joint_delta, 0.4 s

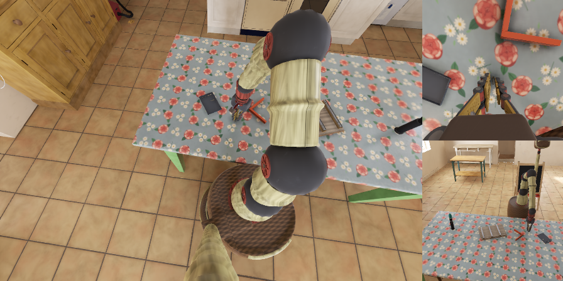R joints 17 9 42 101 0 28 39, 477 -138 790, 1 -1 -100, -83 -56 0, 11. Torso joints 155. Base. Camera 33 171 1623, 38 -13 -91, -31 -95 0

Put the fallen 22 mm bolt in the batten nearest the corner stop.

R501505505499500490499500 B500500500
